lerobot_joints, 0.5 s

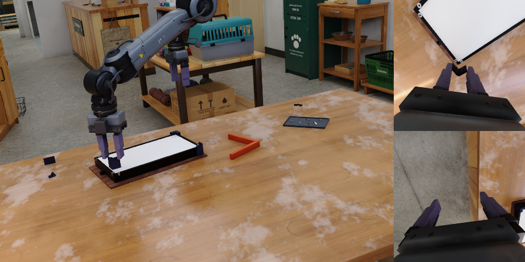R joints -32 25 -27 107 -10 -67 21, 159 -185 152, 0 0 -100, -42 91 0, 94. L joints 1 -6 28 70 16 -67 31, 357 379 97, 0 -1 -100, -96 28 0, 36. Torso joints 725. Base. Camera 109 1581 583, 0 -94 -35, -99 3 -10
{"right_j1.pos": -31.8, "right_j2.pos": 24.8, "right_j3.pos": -27.5, "right_j4.pos": 107.0, "right_j5.pos": -10.4, "right_j6.pos": -67.1, "right_j7.pos": 20.9, "right_grip.pos": 100, "left_j1.pos": 1.4, "left_j2.pos": -6.3, "left_j3.pos": 28.4, "left_j4.pos": 69.7, "left_j5.pos": 15.8, "left_j6.pos": -67.4, "left_j7.pos": 31.0, "left_grip.pos": 38, "t1.pos": 725.1, "forward.pos": 0.0, "left.pos": 0.0, "turn_left.pos": 0.0}

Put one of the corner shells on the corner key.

{"right_j1.pos": -31.8, "right_j2.pos": 24.7, "right_j3.pos": -27.4, "right_j4.pos": 107.0, "right_j5.pos": -10.5, "right_j6.pos": -67.2, "right_j7.pos": 20.8, "right_grip.pos": 100, "left_j1.pos": 6.3, "left_j2.pos": -4.2, "left_j3.pos": 31.2, "left_j4.pos": 57.5, "left_j5.pos": 13.7, "left_j6.pos": -60.3, "left_j7.pos": 32.3, "left_grip.pos": 35, "t1.pos": 725.1, "forward.pos": 0.0, "left.pos": 0.0, "turn_left.pos": 0.0}
